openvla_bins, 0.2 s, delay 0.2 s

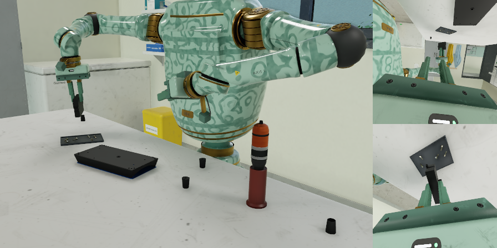R -398 -93 1320, 6 95 32, -99 10 -9, 17. L -57 -78 1029, -61 15 78, -78 3 -62, 24. Base. Camera 395, 0 -97 -25

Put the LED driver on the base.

144 128 114 126 93 113 0 116 135 137 159 125 123 56 128 128 128
